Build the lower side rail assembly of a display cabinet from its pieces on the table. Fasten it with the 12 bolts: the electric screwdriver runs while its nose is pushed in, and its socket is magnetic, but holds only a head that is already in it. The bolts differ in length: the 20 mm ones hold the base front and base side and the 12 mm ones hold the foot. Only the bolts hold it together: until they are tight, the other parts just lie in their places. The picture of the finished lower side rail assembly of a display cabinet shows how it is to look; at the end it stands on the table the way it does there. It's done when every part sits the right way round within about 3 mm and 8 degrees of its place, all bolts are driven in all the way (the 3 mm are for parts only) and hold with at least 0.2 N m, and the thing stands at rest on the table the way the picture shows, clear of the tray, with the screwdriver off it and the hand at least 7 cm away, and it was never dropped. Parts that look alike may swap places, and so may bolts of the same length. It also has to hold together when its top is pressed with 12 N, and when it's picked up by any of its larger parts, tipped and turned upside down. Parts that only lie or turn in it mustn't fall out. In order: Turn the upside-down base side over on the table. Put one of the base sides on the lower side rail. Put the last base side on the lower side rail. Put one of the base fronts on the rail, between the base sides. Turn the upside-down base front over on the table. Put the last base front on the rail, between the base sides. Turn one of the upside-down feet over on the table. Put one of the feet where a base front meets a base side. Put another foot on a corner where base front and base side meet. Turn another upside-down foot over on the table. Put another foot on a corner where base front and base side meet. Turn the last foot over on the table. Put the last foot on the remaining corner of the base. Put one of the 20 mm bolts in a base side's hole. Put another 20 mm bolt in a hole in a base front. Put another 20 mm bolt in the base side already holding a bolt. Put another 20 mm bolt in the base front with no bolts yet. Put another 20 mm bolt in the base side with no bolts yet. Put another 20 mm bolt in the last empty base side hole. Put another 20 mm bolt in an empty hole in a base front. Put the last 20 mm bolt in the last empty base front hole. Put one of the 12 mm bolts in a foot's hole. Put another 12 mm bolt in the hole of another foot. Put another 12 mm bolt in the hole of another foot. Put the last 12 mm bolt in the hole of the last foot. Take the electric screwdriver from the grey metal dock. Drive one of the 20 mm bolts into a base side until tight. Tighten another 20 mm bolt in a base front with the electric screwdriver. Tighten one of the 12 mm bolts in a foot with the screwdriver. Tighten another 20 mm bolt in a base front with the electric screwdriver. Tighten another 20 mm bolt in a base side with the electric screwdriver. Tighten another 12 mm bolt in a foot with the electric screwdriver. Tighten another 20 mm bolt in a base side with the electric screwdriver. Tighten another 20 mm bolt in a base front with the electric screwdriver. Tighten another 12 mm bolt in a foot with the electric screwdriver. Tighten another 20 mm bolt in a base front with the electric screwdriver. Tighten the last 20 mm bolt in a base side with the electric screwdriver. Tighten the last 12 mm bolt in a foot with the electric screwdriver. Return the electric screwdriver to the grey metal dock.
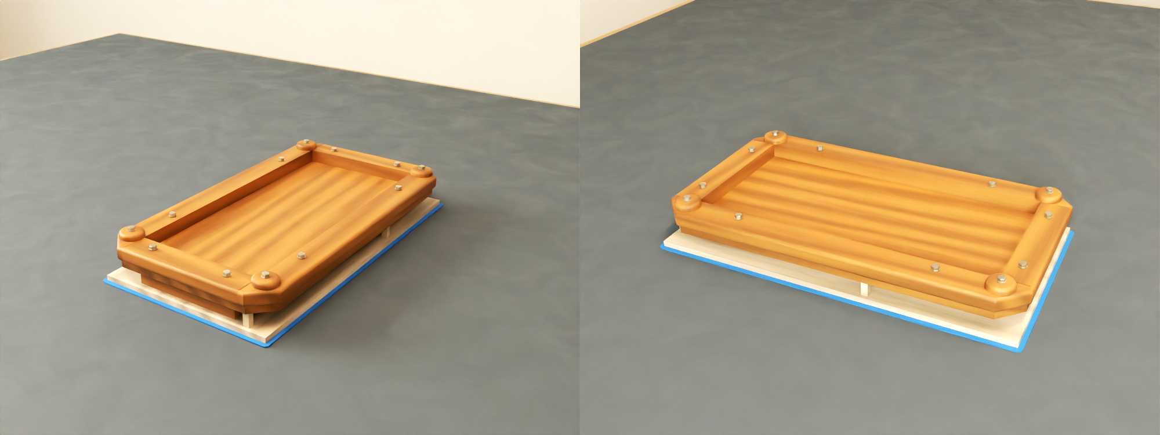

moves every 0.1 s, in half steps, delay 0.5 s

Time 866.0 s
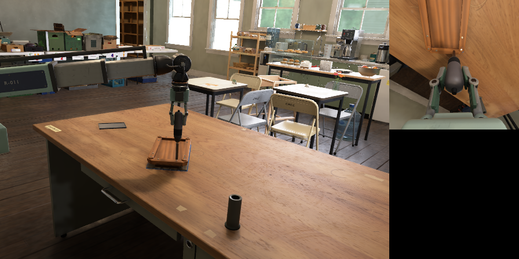C518 R493594559500600500600500507034e468540554

hold
hold
hold
hold
